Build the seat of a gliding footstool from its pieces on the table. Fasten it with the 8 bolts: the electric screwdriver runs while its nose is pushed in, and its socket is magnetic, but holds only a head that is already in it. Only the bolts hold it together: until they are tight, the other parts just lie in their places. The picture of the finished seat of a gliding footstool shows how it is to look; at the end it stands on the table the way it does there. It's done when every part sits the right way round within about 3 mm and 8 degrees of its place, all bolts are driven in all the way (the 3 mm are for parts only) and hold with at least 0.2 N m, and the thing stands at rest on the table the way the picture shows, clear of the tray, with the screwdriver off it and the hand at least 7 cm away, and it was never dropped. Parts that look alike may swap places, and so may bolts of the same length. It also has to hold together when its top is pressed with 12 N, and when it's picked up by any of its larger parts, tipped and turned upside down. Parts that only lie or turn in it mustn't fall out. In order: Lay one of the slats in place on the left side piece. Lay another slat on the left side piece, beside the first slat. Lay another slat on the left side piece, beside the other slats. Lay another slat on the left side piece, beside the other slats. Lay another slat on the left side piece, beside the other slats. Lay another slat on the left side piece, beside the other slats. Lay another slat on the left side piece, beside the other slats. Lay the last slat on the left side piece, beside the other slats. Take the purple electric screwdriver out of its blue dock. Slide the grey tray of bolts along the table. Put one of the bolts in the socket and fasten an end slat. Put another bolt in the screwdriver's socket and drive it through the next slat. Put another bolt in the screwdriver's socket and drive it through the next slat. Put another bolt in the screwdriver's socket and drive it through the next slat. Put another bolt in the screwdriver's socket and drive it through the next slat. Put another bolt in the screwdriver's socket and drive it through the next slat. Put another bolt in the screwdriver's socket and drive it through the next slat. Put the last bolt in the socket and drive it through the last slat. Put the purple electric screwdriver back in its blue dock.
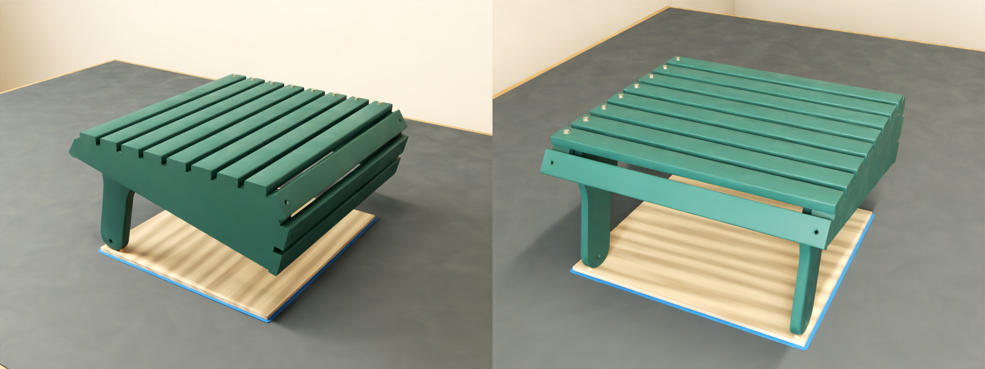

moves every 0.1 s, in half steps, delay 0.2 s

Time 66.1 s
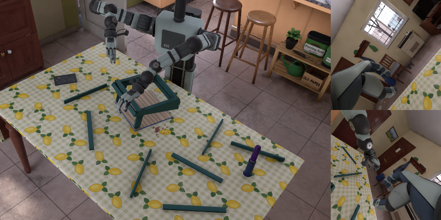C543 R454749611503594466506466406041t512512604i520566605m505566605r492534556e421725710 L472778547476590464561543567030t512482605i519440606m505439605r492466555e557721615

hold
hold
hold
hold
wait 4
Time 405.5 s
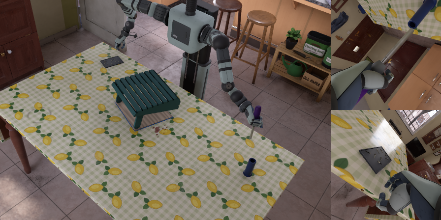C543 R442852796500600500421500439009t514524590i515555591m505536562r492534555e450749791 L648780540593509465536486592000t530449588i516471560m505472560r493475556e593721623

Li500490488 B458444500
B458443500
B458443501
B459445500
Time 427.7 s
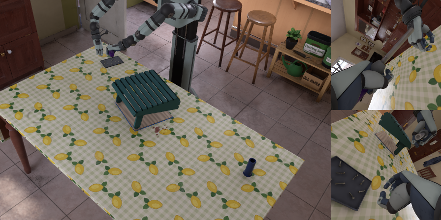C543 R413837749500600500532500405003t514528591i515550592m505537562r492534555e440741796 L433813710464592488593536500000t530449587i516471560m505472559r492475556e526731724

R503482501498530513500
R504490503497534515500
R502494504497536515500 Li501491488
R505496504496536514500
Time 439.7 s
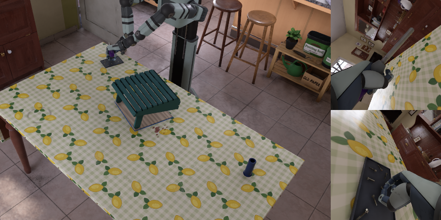C543 R430858763501600500400501504000t515534590i516545591m505538553r492536547e458745778 L433813710464592488593536500000t530448587i517471560m505472559r492475556e525731724

R501486502 Li501491488
hold
Rt500504498
hold
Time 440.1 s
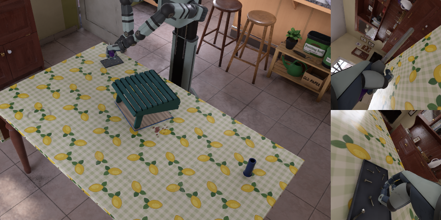C543 R430855763501600500400501504000t515534590i517545591m505538553r492536547e458742778 L433813710464592488593536500000t530448587i516471560m505472559r492475556e525731724

Lr500490487
hold
Ri500495497
hold
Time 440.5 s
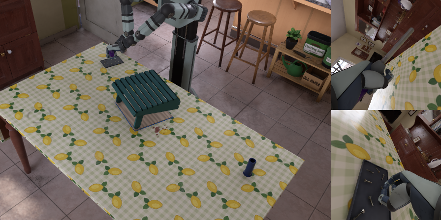C543 R430855763501600500400501504000t515534590i517545591m505538553r492536547e458742778 L433813710464592488593536500000t530448587i516471560m505472559r493475556e525731724

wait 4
Lr499490488
R503486501t501509495i502490494m500500501r500500501 L504486503500502500500
R503472501498498501500t502514491i503486490 L504472503499502503500
R501468502497492504500t502515491 L508466498499506507500
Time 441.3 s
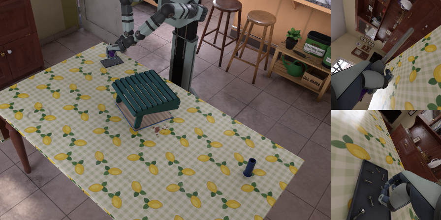C543 R430855763501600500400501504000t515534590i516545591m505538553r492536547e458742778 L433813710464592488593536500000t530448587i516471560m505472559r493475556e525731724

R501474502495484507500i503485489 L513474495499512514500
R498478501491478509500m500500499r500500499 L520500491500514516500
R494480501490474507500 L527532495502512517500
R491480500488472504500t502515490 L526562506505504513500e507564467
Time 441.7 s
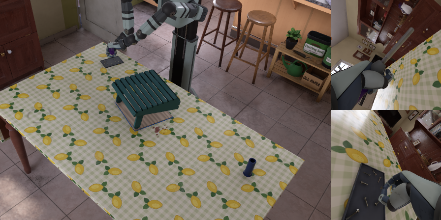C543 R430850763498600498400498498000t515535590i516545591m505538553r492536548e459738779 L433808709458590489591541495000t530448587i516471560m505472559r493475556e528729722

R489480501489472501500 L521582518505492504500
R488484499487472498500 L515588533507484496500
R485486497487472493500 L512586539507478492500
R486490494485474490500 L509582538505474488500
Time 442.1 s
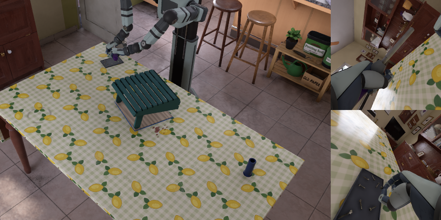C543 R428846762496599490402494479000t515535590i516545591m505538553r492536547e456733782 L438819710451587493587549494000t530448587i516471560m505472559r493475556e529739717

R488492491486476487500 L507576535507474487500
R491496487485480485500 L506560528505476488500
R492496486485482485500 L506544520505478488500
R497498490488484486500 L505532513503480489500r498490487
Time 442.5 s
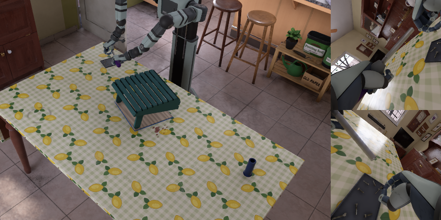C543 R425844761505598481408497462000t515535590i516545591m505538553r492536547e448729791 L440837717459590490590542512000t530448587i516471560m505472559r493475556e525749720

R500498491489486488500 L504526512501484490500
R507498487493492490500 L503520510501488493500
R513496482 L504516507502492495500
R514496483499498498500 L505510504501494497500r499490487
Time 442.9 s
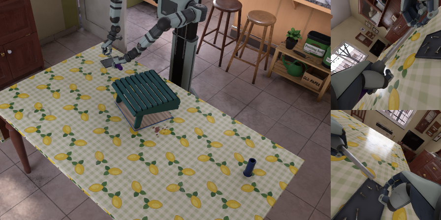C543 R424844758517595473413502451000t515535590i516545591m505538553r492536547e443730798 L440846720467594487590535525000t530448587i516471560m505472559r492475556e522754723

R509496491 L505502502
hold
Lr500490487
hold
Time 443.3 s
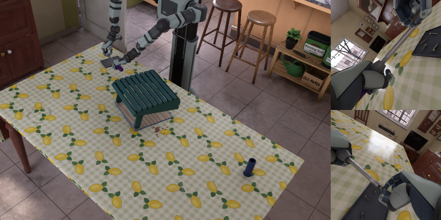C543 R426844755520594472414504450000t515535590i516545591m505538553r492536547e443730798 L441849721470594486590533530000t530448587i516471560m505472559r492475556e521756724

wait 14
Lr499490487
hold
R503496501500502500500t502514491i503485488 L503498501502500499500
R505494502497504499500 L505498502505500493500
R507494501 L506498503509498486500
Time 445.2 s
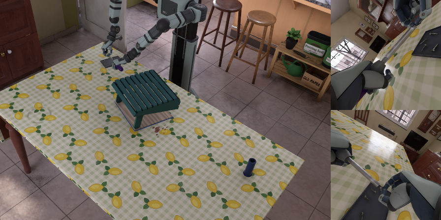C543 R426844755520594472414504450000t515535590i516545591m505538553r492536547e443730798 L441849721470594486590533530000t530448587i516471560m505472559r493475556e521756724

R507496501500502500500 L509496504509498484500
L509496504508498485500e501500497
Re503502496
hold
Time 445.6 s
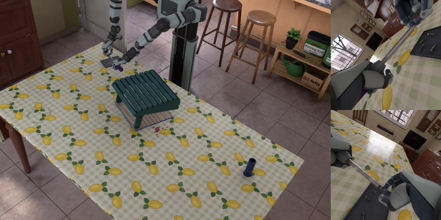C543 R426843755520594471413503451000t515535590i516545591m505538553r492536547e443730798 L441850722478597491592524532000t530448587i516471560m505472559r493475556e521755724

L502494499500500500500
R504502503
hold
hold
